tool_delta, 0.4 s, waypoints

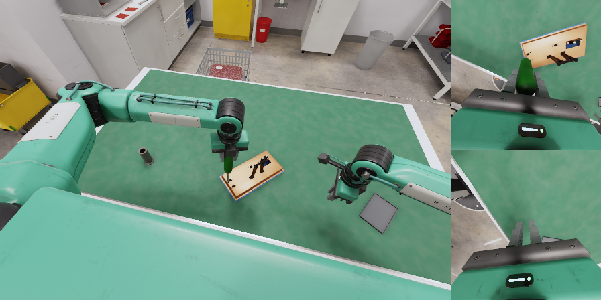R 359 601 237, 0 100 0, 44 0 90, 15. L 10 546 350, -1 100 4, 99 0 11, 33. Base. Camera 775, 0 82 57, 100 0 0

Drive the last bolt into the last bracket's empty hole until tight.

R500500500 L500499502500500500490
